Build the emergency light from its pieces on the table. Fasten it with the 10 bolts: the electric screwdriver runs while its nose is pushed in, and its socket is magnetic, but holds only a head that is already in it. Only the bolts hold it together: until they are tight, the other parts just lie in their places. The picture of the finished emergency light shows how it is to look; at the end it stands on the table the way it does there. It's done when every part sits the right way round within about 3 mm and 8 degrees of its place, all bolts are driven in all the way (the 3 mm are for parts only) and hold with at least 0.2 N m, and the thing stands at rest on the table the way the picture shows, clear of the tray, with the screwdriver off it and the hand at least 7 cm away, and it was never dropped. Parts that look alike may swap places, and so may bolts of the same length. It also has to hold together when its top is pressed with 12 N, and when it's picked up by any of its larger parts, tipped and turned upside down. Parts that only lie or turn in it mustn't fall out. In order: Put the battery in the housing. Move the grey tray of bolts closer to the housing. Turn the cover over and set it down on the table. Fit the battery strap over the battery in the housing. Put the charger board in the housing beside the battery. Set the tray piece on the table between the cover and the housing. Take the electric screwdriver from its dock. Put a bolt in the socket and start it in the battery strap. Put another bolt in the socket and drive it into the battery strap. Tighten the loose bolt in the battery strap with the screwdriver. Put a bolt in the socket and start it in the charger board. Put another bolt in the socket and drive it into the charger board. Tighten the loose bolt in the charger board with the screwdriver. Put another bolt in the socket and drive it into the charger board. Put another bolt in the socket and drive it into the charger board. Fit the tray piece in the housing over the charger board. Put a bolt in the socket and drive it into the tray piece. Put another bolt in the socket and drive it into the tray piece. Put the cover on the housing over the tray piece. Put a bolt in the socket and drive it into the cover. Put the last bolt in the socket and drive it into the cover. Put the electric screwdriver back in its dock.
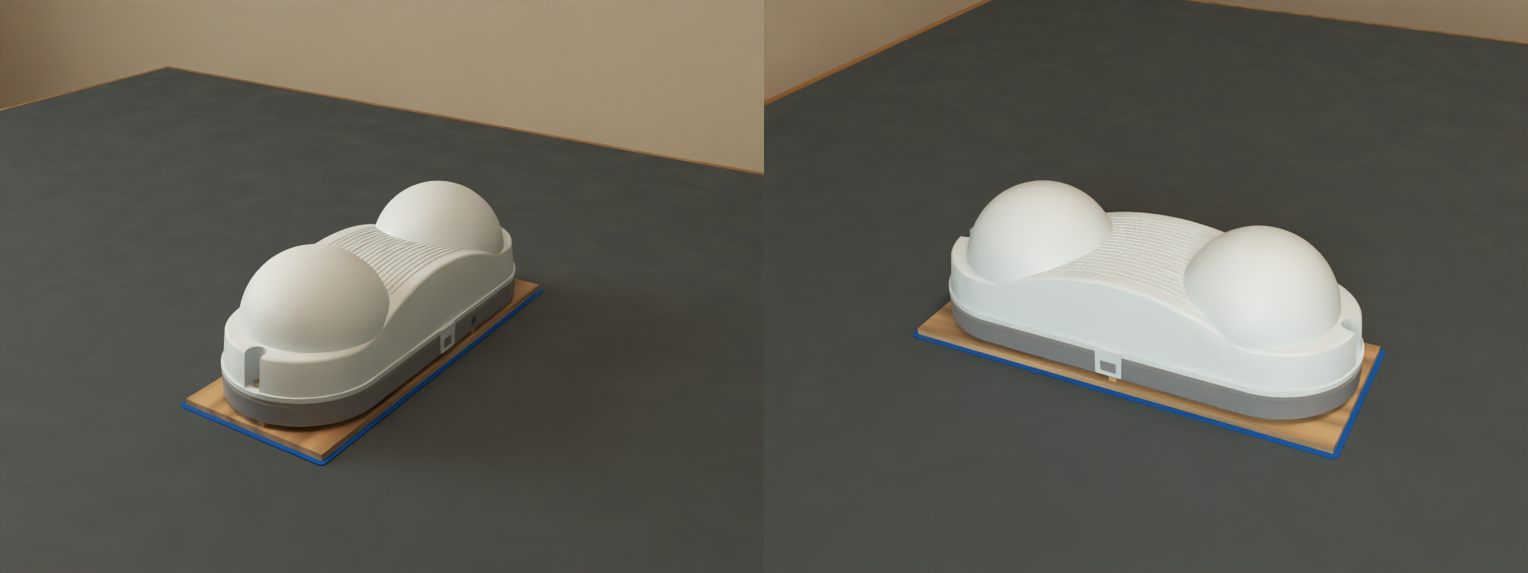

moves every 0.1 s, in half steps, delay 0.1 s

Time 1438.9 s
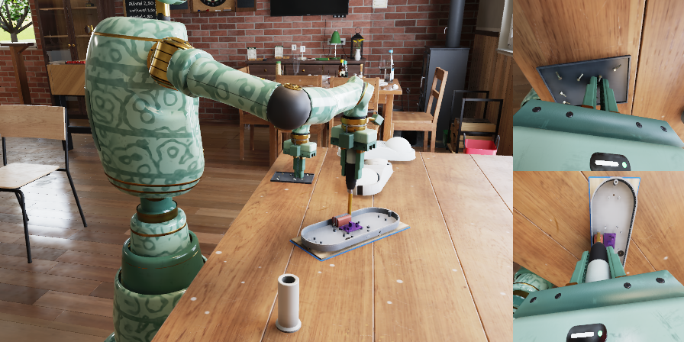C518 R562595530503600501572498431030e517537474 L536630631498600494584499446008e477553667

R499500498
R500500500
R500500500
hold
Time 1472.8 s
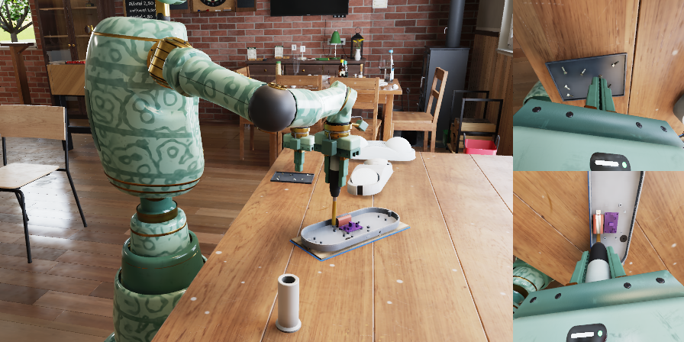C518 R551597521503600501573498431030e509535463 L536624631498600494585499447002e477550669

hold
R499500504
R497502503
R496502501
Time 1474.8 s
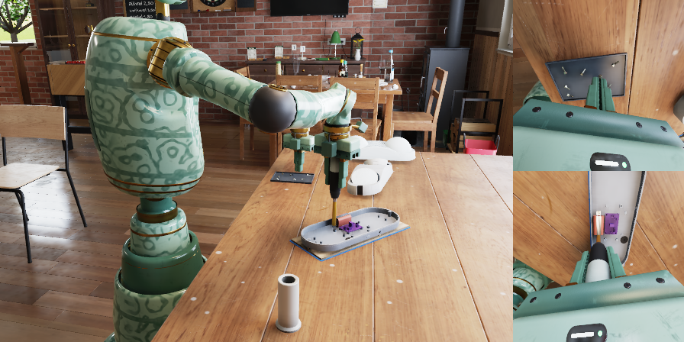C518 R551598522504600501573498431030e509536463 L536624631498600494585499447002e477551669

R498508499
hold
hold
hold
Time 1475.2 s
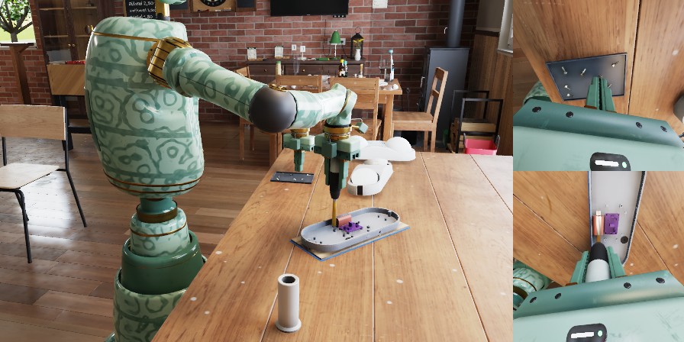C518 R551598522504600501572498431030e509536464 L536624631498600494585499447002e477551669

R498508499
hold
hold
R500510500
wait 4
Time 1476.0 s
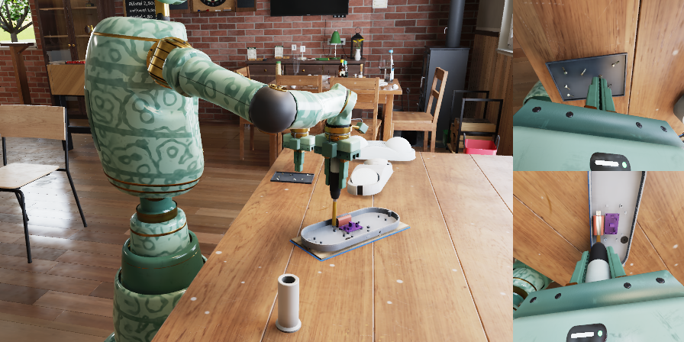C518 R551598522503600501572498431030e509536464 L536624631498600494585499447002e477551669

hold
hold
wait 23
R501504496503500503500
R502496492509500505500
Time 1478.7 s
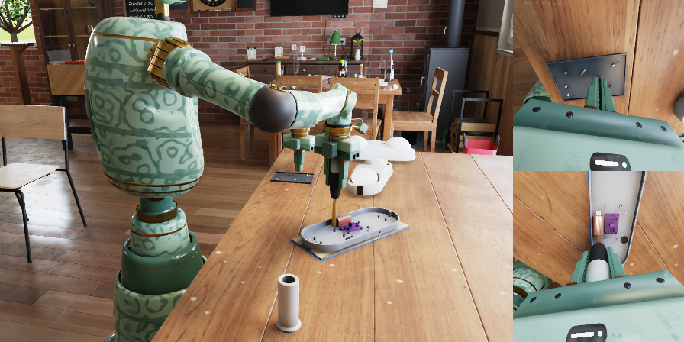C518 R551598522503600501572498431030e509536463 L536624631498600494585499447002e477551669

R498494499502500501500
R490496512488500492500
R492494512
R500486500501500502500
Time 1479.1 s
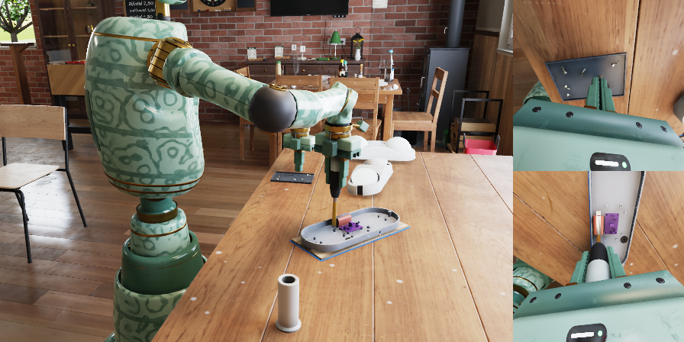C518 R551597522505600499572496431030e509535464 L536624631497600494585499447002e477551669

R504482495507500504500
hold
hold
hold
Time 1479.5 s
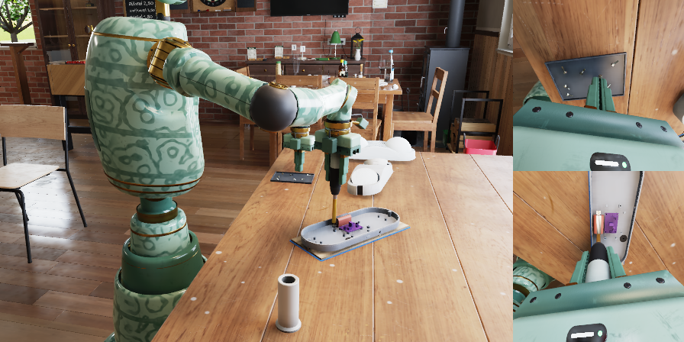C518 R551595522503600501572498431030e509535463 L536624631498600494585499447002e477550669

hold
hold
hold
hold
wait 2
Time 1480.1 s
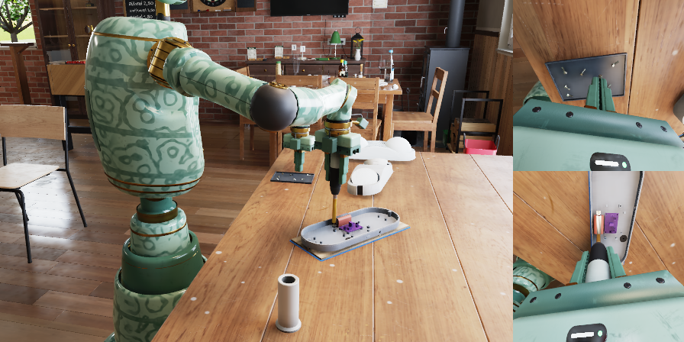C518 R551595522503600500573498431030e509535464 L536624631497600494585499447002e477551669

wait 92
R498496499 L499498498501504498500
R498492499 L500496492502508494500
R498486499 L500496484503514490500
R498480499 L503496474503522488500
R499478504501498502500 L503494468504526487500
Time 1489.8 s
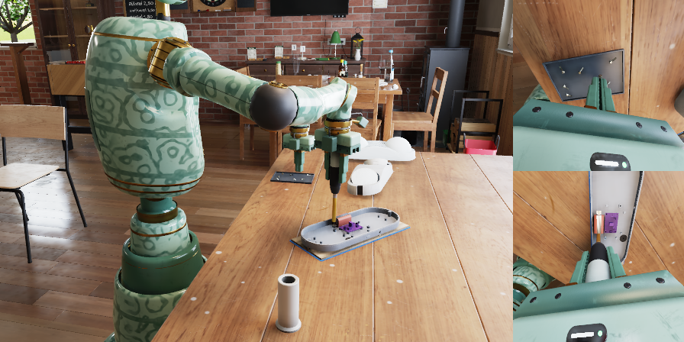C518 R551594522504600501573498431030e509534463 L536624629502600496580496440002e477551669

R501478511503496503500 L503492468502528484500
R504480522507492506500 L503492468503530482500
R508484531510490507500 L505492466503530482500
R510488538512488510500 L506492462503530482500
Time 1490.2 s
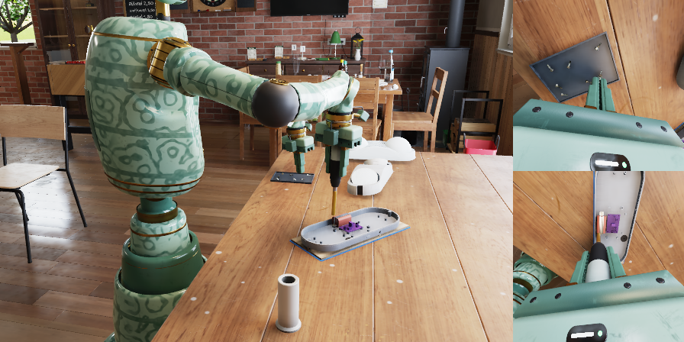C518 R551590524501600503575502434030e510533464 L537622623512599497567490426002e477551669

R510490538512486510500 L506494462503530482500
R510490540512484510500 L504494462503530482500
R512490539512486510500 L504492464503530482500
R512490539512486510500 L504492464505530483500
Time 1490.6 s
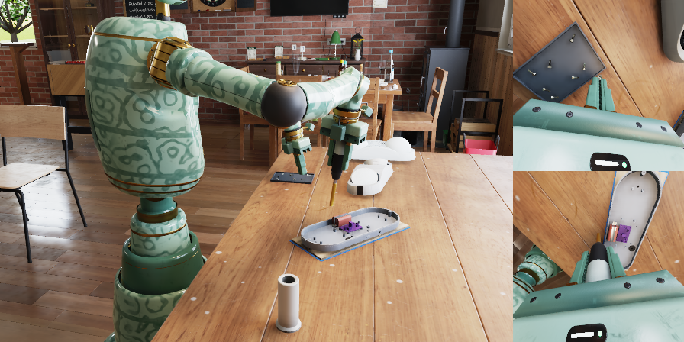C518 R554588533492599512581513442030e515534470 L539621614524597495547484413002e477553668

R510488538512486510500 L504492464504530485500e504498493
R510488538512484510500 L504490462502530484500
R508488538512484510500 L506490464503530482500
R508488540512486510500 L504492464503530482500
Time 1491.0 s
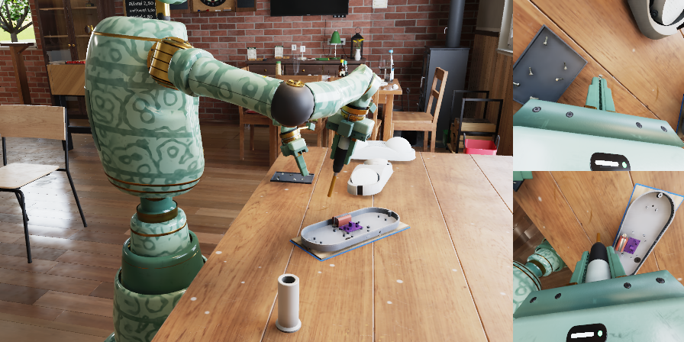C518 R557586542482596520586526455030e520536479 L540619605535593490521482404002e477554666

R508490540512486510500 L502490463503530482500
R510490540512486510500 L502490463503530482500
R510490538512486508500 L502492463503530482500
R510490538514486508500 L502494463504530485500
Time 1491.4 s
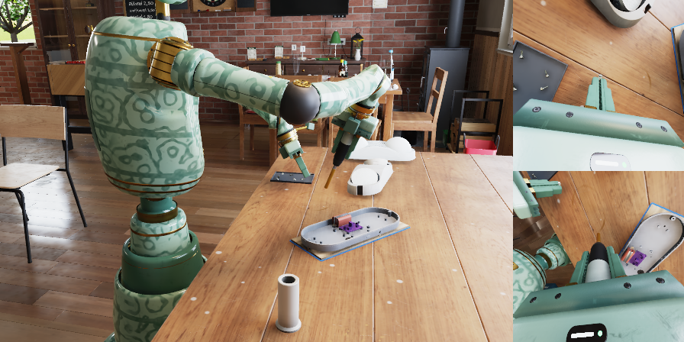C518 R559585551472592526587536467030e524537488 L541617597544588484496484401002e477555665

R510490538514486510500 L502492463504530485500
R510490538511486511500 L502490463503530482500
R510488538512486510500 L503492461503530482500
R507490535510486507500 L503494461503530482500e507496491
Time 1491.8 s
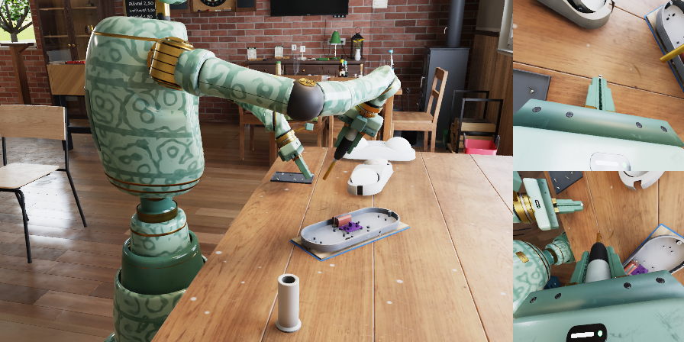C518 R561583558463588530587544479030e527537496 L542616590550584477475488404002e478555664

R504494530510488507500 L501492461503530482500
R499500525507492506500 L500494465502526484500
R495506517503496503500 L500498471501522488500
R493508510502498501500 L499504481500516492500
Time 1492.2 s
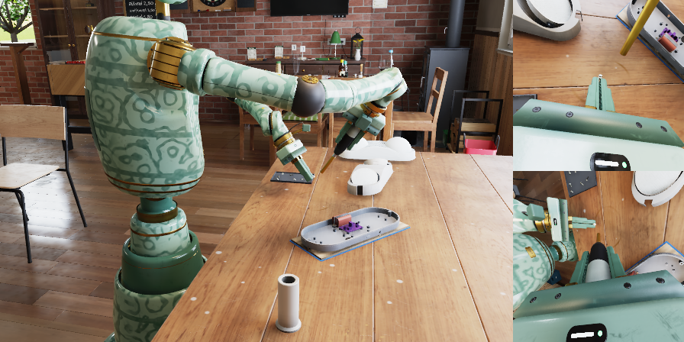C518 R562583565455583533586551490030e528537506 L542615582554578468454495411002e479555662

R495506505502498501500 L499506489502510494500
R496504501 L499506496
R498500499
L498498499
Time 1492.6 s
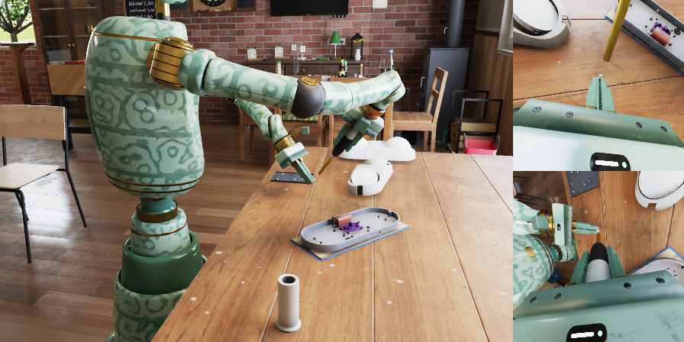C518 R561585566454582533586551492030e528538507 L542616579555576464447498415002e479556661

hold
hold
hold
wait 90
R495500503
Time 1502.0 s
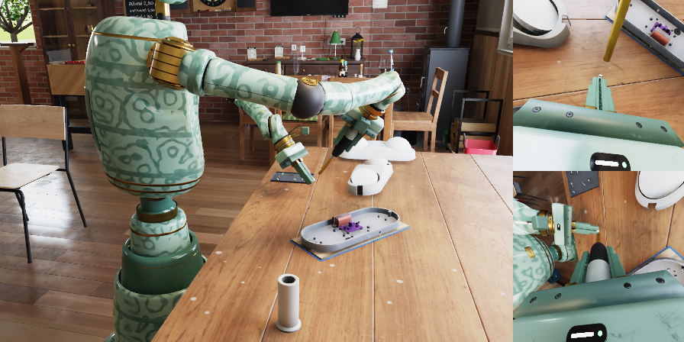C518 R561584566454582533586551492030e528538507 L542616579555576464447498415002e479556661

R492506508
R490512507
R488514507
R488512505
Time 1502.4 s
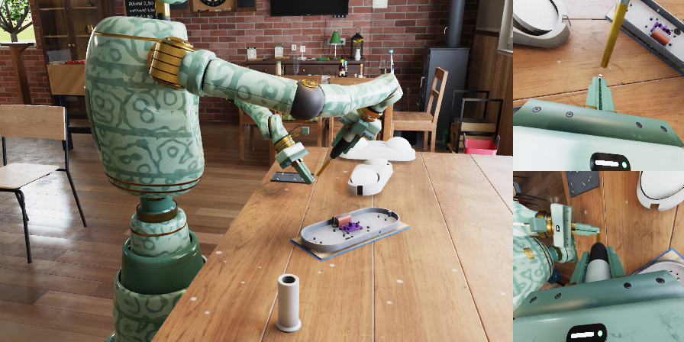C518 R559587568454582533586551492030e528540507 L542616579555576464447498415002e479556661

R491510504
R493508504
R493504504
hold
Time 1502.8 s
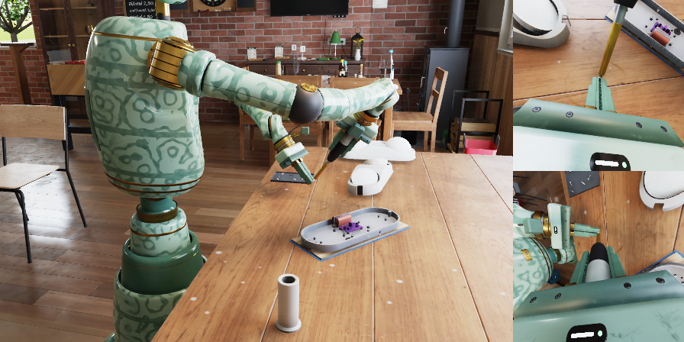C518 R558589568454582533586551492030e527541507 L542616579555576464447498415002e479556661

R499500498
hold
R500500500
hold
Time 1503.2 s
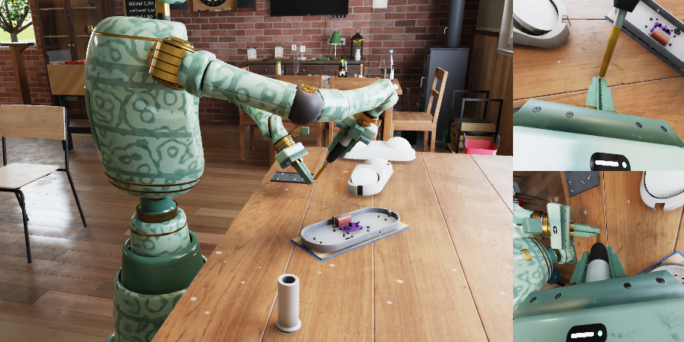C518 R558590568454582533586551492030e527542507 L542616579555576464447498415002e479556661

R499498504
hold
R496498501
hold
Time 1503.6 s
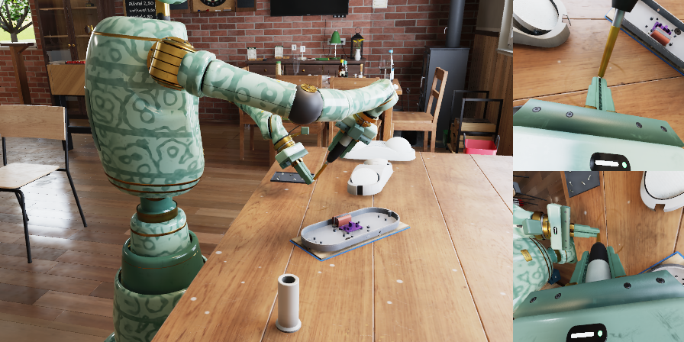C518 R558590569454582533586551492030e527542507 L542616579555576464447498415002e479556661

R496498499
hold
hold
R498498499499500502500
hold
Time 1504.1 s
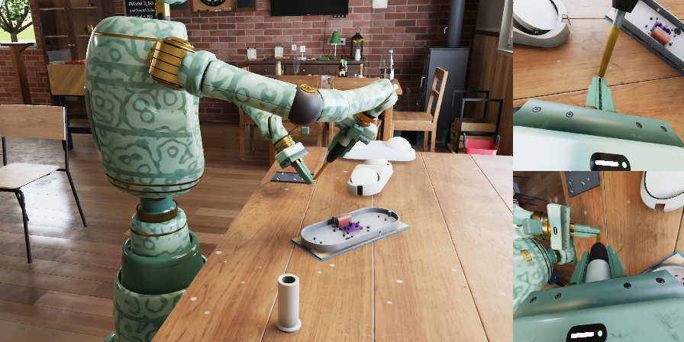C518 R557590569454583533586551492030e527542506 L542616579554576464447498415002e479556661

hold
hold
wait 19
R498500499497506503500
R498502501490518507500
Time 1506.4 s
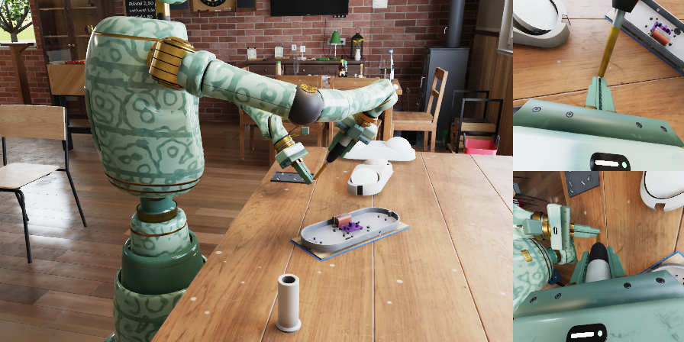C518 R557590569454582533585551491030e527542507 L542616579554576464447498415002e479555661

R498502501485526510500
R496500501482530512500
R496500501482532512500
R498500501482532514500
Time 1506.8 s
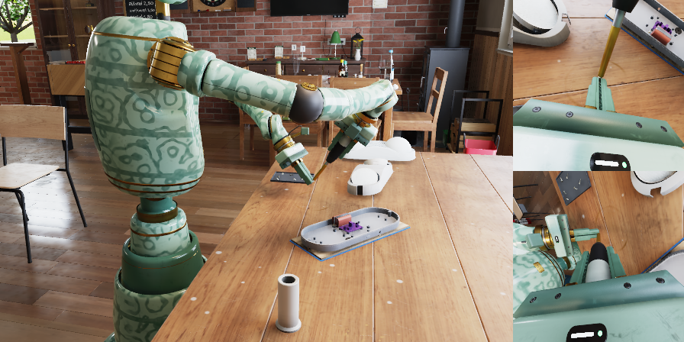C518 R557590569455583533577555468030e527541506 L542616579554576464447498415002e479556661

R498500501482532514500
R497500503480532513500
R495498503480532513500
R496498501482532512500
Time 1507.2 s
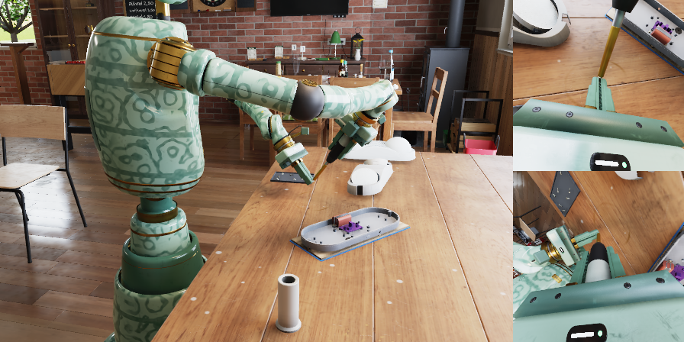C518 R557590569455583532561555443030e528539506 L542616579554576464447498415002e479556661

R496500501482532512500
R498500499482532514500
R498498499482532514500
R498498501482532512500
